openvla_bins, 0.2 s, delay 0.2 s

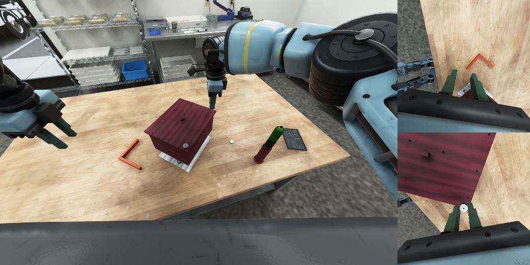R 57 -121 564, 0 65 76, -1 -76 65, 19. L -373 17 371, 0 64 77, -2 -77 64, 32. Base. Camera 1355, 0 -64 -77

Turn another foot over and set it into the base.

128 129 129 128 128 128 0 128 128 128 128 128 128 74 128 128 128
